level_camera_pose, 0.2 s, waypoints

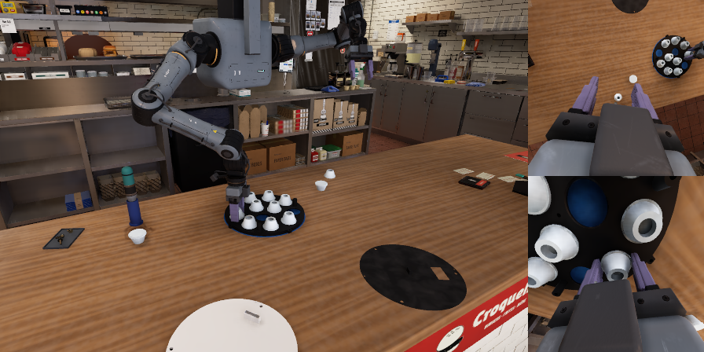R -98 571 1019, 0 100 0, -22 0 -98, 54. L 398 121 1354, 4 86 -50, -100 0 -7, 62. Base. Camera 597, 0 38 92, 100 0 0
R476643505500600500478500402054 L599530589504586450400500493062 B500500500

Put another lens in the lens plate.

R476642505500600499478499403038 L600530589503587450400500494062 B501500500
